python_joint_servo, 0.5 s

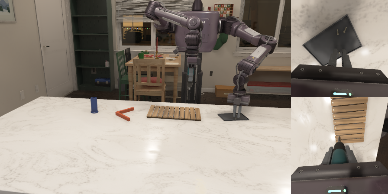R joints 108 11 -115 81 -71 20 70, 527 -35 998, 0 -1 -100, -100 0 0, 33. L joints 62 42 -86 79 -71 -18 100, 490 238 785, 0 1 -100, 39 92 0, 12. Torso joints 776. Base. Camera 1772 -85 1273, -94 -15 -30, -16 99 0
right.servo_j([1.878, 0.188, -2.007, 1.419, -1.245, 0.346, 1.224])
right.gripper.move(0.033)
left.servo_j([1.077, 0.728, -1.507, 1.376, -1.232, -0.308, 1.750])
left.gripper.move(0.012)
torso.move(0.776)
base.move(0.000, 0.000, 0.000)

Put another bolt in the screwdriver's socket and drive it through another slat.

right.servo_j([1.879, 0.188, -2.006, 1.419, -1.247, 0.347, 1.224])
right.gripper.move(0.000)
left.servo_j([1.068, 0.720, -1.511, 1.358, -1.217, -0.308, 1.738])
